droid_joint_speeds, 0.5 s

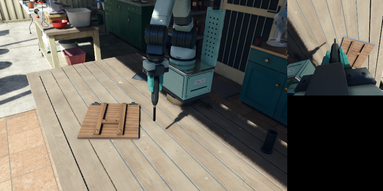R joints -32 25 6 108 -3 47 -45, 359 241 278, 0 0 -100, 100 -10 0, 29. Camera 830 963 729, -43 -75 -49, -87 50 0

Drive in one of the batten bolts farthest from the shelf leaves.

[0.37, 0.27, -0.10, -0.31, 0.04, 0.04, -0.49, 1.00]
